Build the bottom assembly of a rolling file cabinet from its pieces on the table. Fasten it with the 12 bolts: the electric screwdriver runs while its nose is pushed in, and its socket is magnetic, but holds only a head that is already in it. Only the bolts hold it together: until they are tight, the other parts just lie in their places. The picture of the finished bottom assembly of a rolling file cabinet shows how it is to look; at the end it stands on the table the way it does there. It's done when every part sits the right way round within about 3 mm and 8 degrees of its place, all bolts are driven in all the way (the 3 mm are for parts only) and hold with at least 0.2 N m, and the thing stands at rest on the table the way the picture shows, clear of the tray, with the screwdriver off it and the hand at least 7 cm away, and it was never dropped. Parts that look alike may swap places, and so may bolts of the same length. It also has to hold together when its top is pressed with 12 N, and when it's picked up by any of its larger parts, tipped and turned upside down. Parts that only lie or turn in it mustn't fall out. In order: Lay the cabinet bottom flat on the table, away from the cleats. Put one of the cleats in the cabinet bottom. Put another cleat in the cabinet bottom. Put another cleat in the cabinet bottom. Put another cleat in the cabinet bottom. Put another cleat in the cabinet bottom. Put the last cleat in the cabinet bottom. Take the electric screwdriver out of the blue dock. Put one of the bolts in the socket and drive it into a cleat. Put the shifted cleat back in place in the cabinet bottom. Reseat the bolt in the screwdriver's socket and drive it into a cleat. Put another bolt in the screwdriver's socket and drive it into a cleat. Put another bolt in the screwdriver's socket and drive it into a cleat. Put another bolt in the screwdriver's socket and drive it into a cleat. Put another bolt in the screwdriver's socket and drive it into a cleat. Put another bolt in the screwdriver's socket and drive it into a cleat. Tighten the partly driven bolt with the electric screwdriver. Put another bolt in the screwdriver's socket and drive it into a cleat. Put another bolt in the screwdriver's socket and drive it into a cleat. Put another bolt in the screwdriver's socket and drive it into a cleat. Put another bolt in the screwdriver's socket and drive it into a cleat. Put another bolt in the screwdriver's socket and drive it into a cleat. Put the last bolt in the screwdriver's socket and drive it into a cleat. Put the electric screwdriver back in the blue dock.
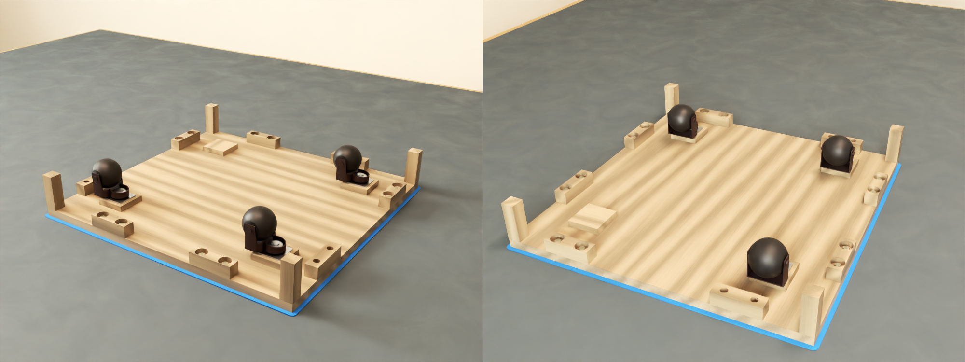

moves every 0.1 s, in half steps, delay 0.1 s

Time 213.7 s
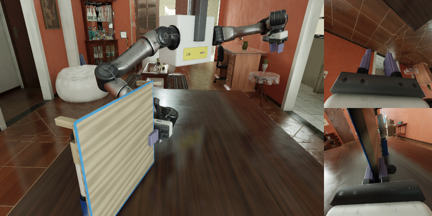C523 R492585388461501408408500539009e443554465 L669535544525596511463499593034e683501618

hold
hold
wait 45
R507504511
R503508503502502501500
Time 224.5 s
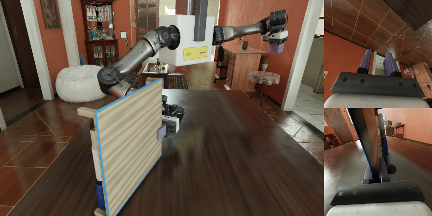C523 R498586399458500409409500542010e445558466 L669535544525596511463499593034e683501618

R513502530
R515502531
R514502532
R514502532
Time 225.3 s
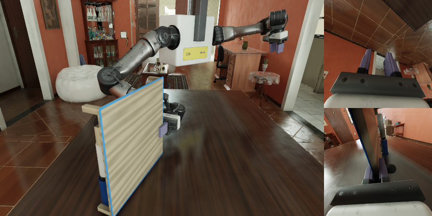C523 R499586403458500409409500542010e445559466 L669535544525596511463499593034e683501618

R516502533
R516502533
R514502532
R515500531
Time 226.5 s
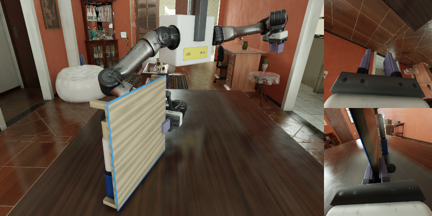C523 R502585409458501409409500542010e445560467 L669535544525596511463499593034e683501618

R512500532
R512500532
R513502530
hold
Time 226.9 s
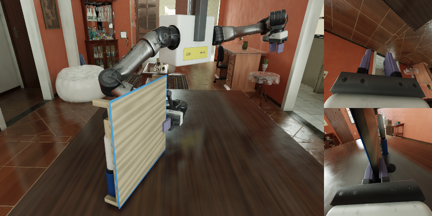C523 R503585411458501409409500542010e446561467 L669535544525596511463499593034e683501618

hold
R509500522
R508500520
hold
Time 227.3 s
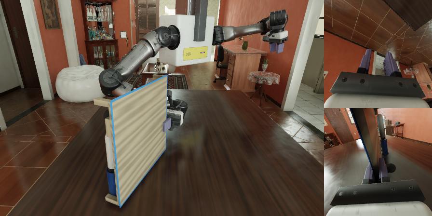C523 R503585412458500409409500542010e446561467 L669535544525596511463499593034e683501618

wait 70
R505500510
R501498498503502499500
R494496485503500499500
R490494473500498500500
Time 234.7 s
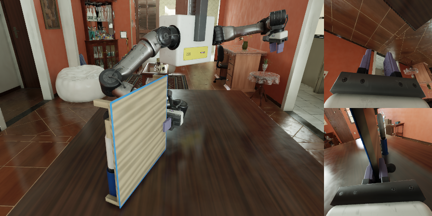C523 R503585411458502409409500542010e446561467 L669535545525596512463498593034e683501618

R500490470
R517490476496498501500
R533492484496496501500
R538494488496492501500
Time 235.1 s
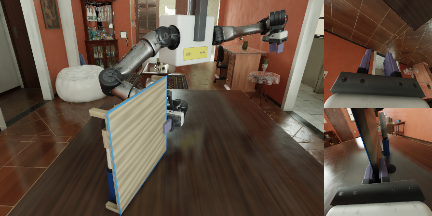C523 R504584407459503409409499541010e446560466 L669535545525596512463498593034e683501618

R537496490
R530498493496492501500
R522498510496492501500
R511498536496490499500
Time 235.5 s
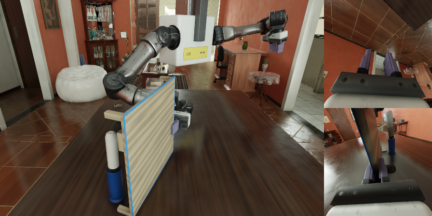C523 R511584405462503407407499538010e451563465 L669535545525596512463498593034e683501618

R499498557496490499500
R494500568497490501500
R494500568499492502500
R494498566500492500500
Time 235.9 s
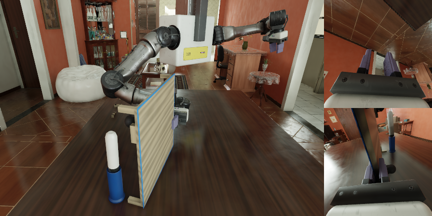C523 R511585417469502405405499531010e447563467 L669535545525596512463498593034e683501618

R495496564498492499500
R496498566498492499500e481510525
R497498563498492499500e481522536
R498500556500494500500e483526538
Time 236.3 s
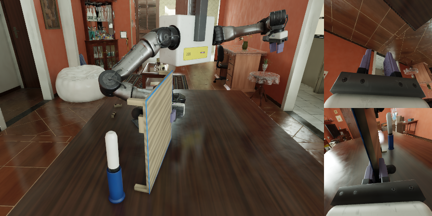C523 R510584430475501403403500525010e443563471 L669535545525596512463498593034e683501618

R497502539500496500500
R498500518
hold
hold
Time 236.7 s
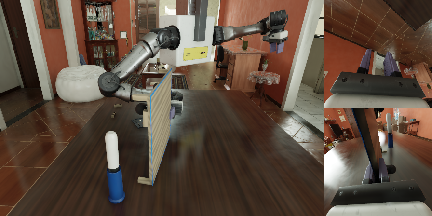C523 R510585437478501402402499522010e441566476 L669535545525596512463498593034e683501618

R500500500
hold
hold
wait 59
R489500501e490498509
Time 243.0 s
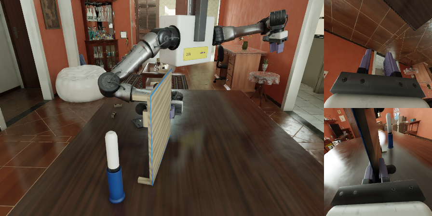C523 R510585437478501402402499522010e441566476 L669535545525596512463498593034e683501618

R469500504e475488519
R447500507e459474526
R432496508502506501500e454464529
R425496510502510501500e454462531
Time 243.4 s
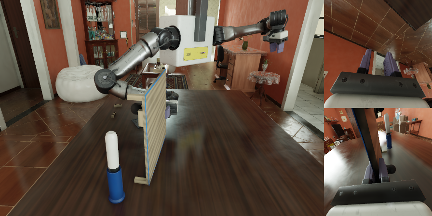C523 R503585438480501402402500520010e435563479 L669535545525596512463498593034e683501618

R428498511e455458531
R429498509e457452525
R427496504501506503500
R424498499501508503500
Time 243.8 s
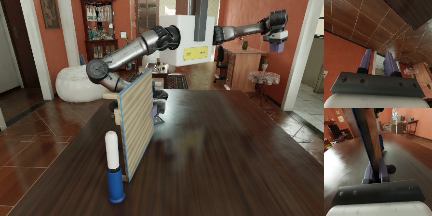C523 R489584440478501403403500522010e426552485 L670535545525596512463498593034e683501618

R425496497
R429496499499506502500
R433496498499506502500
R438500489
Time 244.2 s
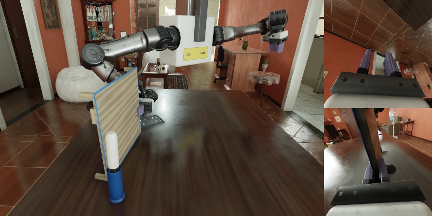C523 R474584440475502403403500525010e424534478 L669535545525596511463498593034e683501618

R443500474e534436450
R449502459
R454500448e522456474
R461502442
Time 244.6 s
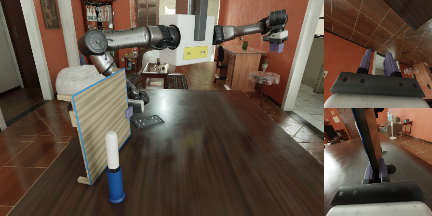C523 R463584435474502403403500526010e430519467 L669535545525596512463498593034e683500618

R464500439
R466500440500500500500
R466498438500498500500
R470500435
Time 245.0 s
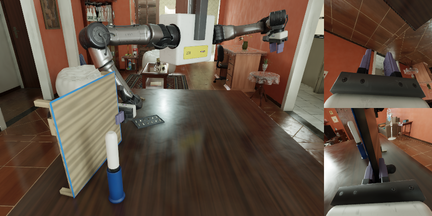C523 R455585423474502404404500526010e434512462 L669535545525596512463498593034e684500618

R477500433498496499500
R482500435498494499500
R487498432500494500500
R492496430500492500500
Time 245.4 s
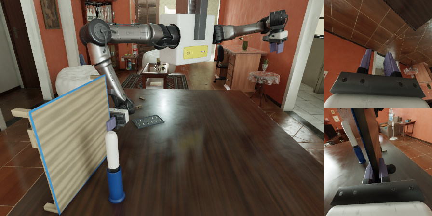C523 R450585409477502403403499523010e436509461 L669535545525596512463498593034e684500618

R493496428498492499500
R492498430498492499500
R492498432498492499500
R492500432498492499500e485530514
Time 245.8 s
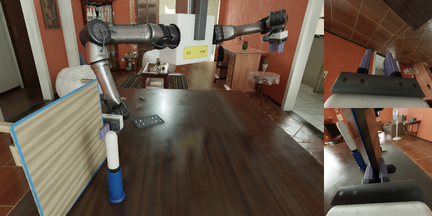C523 R449585395482502402402499518010e436510461 L669535545525596512463498593034e684500618

R492500430498494499500
R491500433498494499500e471552528
R492496442498494499500
R493498458498496499500
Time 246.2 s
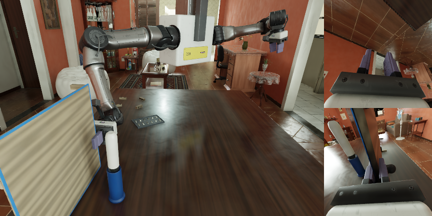C523 R447585381487502401401499513010e432517465 L669535545525596512463498593034e683500618

R497498478
hold
hold
R498496499
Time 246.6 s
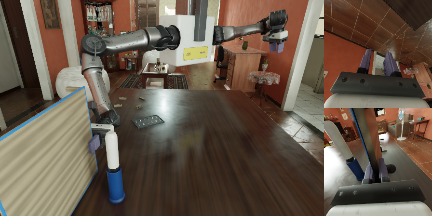C523 R446585377488502401401499512010e428525470 L669535545525596512463498593034e683501618

hold
hold
hold
hold
hold
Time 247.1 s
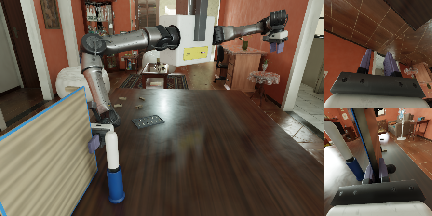C523 R446585377488502401401499512010e428524469 L669535545525596512463498593034e683501618

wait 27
B500499501
R497498501 B499498502
R497496503498502499500 B498498503
R494496504 B497497504
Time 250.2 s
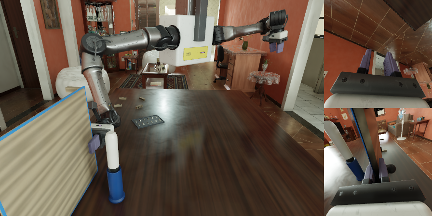C523 R446585377488502401401499512010e428524469 L669535546525596512463498593034e683501618

R496498507498502499500 B496495506
R493498508498504499500 B495494507
R493498508 B494494508
R490498509498504499500e511482487 B494493509
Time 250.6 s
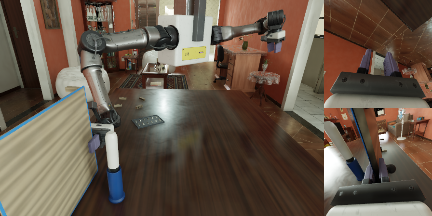C523 R446585377488502401401500512010e429521466 L667535548525596512461498592034e680501620

R492498512 B494492511
R490496511499506502500 B492491512
R490496511500506500500 B491491512
R487498514498504499500 B491490513
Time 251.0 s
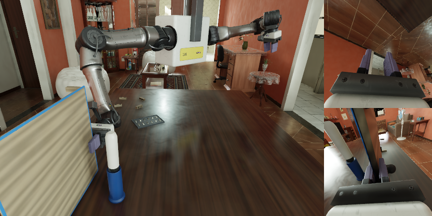C523 R447585377487502401401499513010e431517460 L663535552525596513459498591034e674501625

R486498516498506499500 B491489514
R489496513500508500500 B490489515
R489496513500508500500 B489489515
R486498516499506502500 B488488516
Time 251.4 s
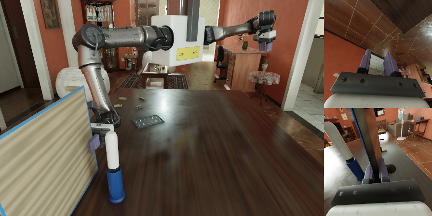C523 R446585377487502401401500513010e431514455 L658535557524596514455498589034e666501630

R486498516497506501500e508492494 B488488516
R485498514498508499500 Le499494502 B487488517
R487498514498508499500e506494496 B487488517
R487496514500508500500 B487488518
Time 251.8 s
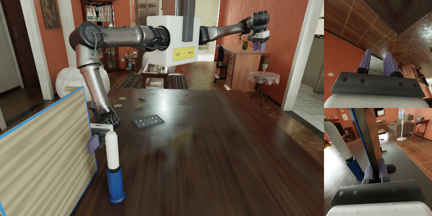C523 R446585377488502401401500512010e431513450 L652535564523596515451498587034e657501637

R485498514500508500500 B487488517
R485496514500508500500 B486488517
R485498514498508499500 B486488517
R485498514500508500500 B486488518
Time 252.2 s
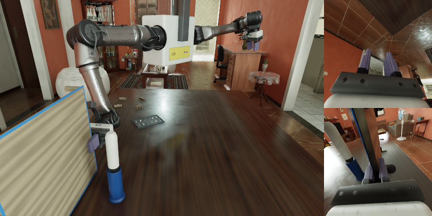C523 R446585377488502401401500512010e431510445 L645535571523596516446498584034e646500644

R485498512499508502500 B487489517
R486498510499508502500 B487490517
R486498510498508499500 B487490516
R488498511498508499500 B487490515
